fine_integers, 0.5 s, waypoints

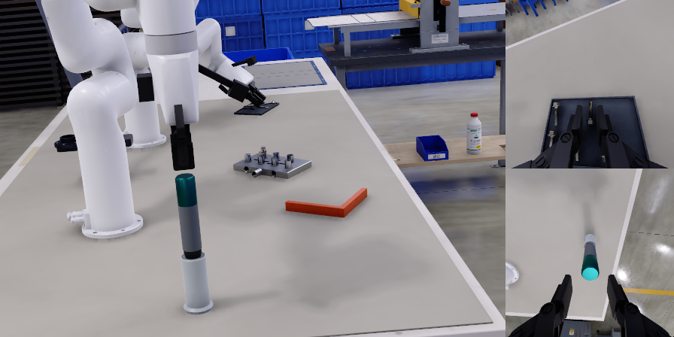R 252 -718 265, 0 0 -100, 9 -100 0, 50. L 395 632 41, 70 -26 -66, -44 -89 -12, 20. Camera 347 -1870 588, 1 95 -30, 100 -3 -7
25188,-71803,26536,-31359,-1412,67,4974,39507,63193,4074,27037,-7027,12523,1971

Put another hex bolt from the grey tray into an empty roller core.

25165,-71817,26543,-31360,-1412,63,4973,39582,63127,3395,27042,-7098,12514,0
